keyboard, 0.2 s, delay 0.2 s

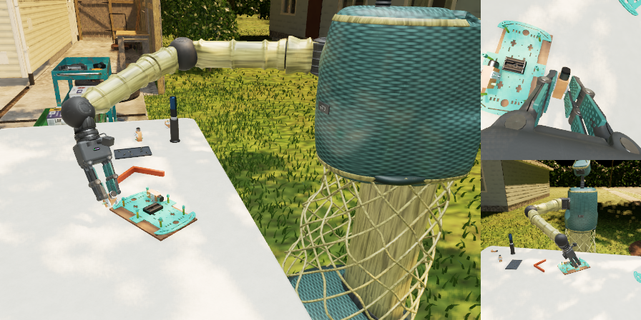R -354 490 887, 36 86 -35, -67 -2 -74, 25. Base. Camera 599, 1 40 92, 100 -3 0

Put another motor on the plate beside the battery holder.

> d5 r1 w5 i5 j6 x11
